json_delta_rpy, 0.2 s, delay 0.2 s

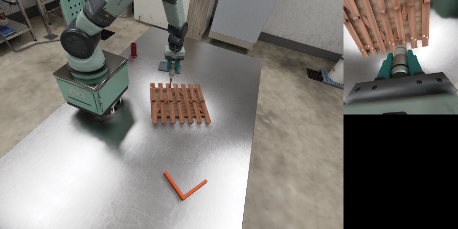R 285 263 163, 1 1 -100, -89 -46 -1, 33. Camera 527 -560 773, -16 64 -75, 92 37 12

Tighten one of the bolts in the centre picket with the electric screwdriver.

{"arm": {"position": {"x": 0.3, "y": -0.2, "z": -1.3}, "grip": 0.25}}
